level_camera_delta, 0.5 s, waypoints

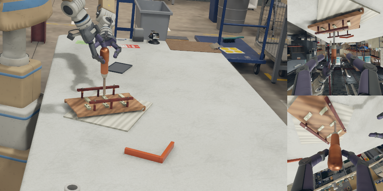R -102 519 1714, 49 84 24, 13 -34 93, 29, tips 0 -23 145, 0 22 145. L -105 565 1898, 9 31 -95, 100 0 10, 60, tips 0 39 146, 0 -38 147. Base. Camera 739, 3 36 93, 100 -9 0

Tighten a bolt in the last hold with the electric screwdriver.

R500503505496500501485t500524490i500468486 L500500500500500500501t500500500i500500500 B500500500
